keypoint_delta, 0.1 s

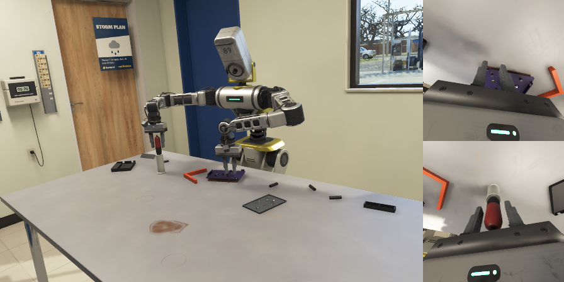R -320 394 1684, 0 100 0, -97 0 25, 48. L 46 478 1415, 2 100 4, -94 1 35, 27. Base. Camera 549, -2 23 97, 100 9 0

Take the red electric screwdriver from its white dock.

R500508500500500500500500500 L516502447503500498494500499 B500500500
